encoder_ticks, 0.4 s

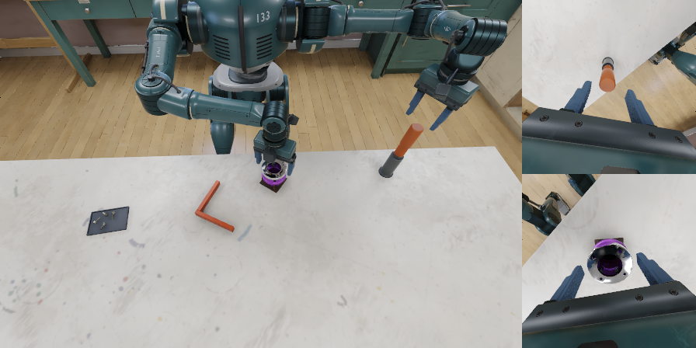R joints 87 0 -94 80 -90 85 -73, 422 87 88, -4 2 -100, 45 89 0, 94. L joints 110 79 -90 94 -85 109 -39, 399 473 255, 0 0 -100, -82 -58 0, 61. Torso joints 322. Base. Camera 882 43 724, -56 0 -83, 2 100 -1
3035,2049,983,2960,1021,3016,1219,94,3301,2952,1020,3120,1085,3291,1601,61,322,0,0,2048

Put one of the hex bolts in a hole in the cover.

3069,2161,1005,3040,1045,3046,1301,81,3300,2953,1020,3119,1085,3291,1600,61,322,0,0,2048
